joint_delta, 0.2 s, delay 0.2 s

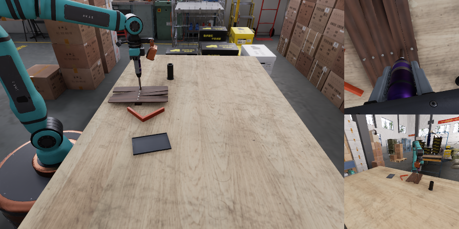R joints -16 -7 113 0 74 23, 556 139 143, 1 0 -100, 13 99 0, 33. Base. Camera 601 -898 572, 10 81 -58, 99 -14 -1

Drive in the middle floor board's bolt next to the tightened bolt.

R535488512552483449467 B500500500
